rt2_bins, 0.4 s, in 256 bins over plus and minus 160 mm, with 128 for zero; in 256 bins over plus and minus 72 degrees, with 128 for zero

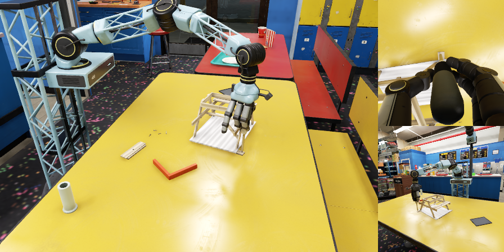R 896 -259 152, -1 -2 -100, -51 -86 2, 24, tips 0 -22 175, 30 19 177, 0 26 178, -30 95 176. Base. Camera 826 -1326 729, -12 86 -49, 99 14 -1

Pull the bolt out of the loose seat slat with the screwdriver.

0 126 124 129 128 129 187 240 128 128 128 128 128 128 128 128 128 128 128 128 128 128 128
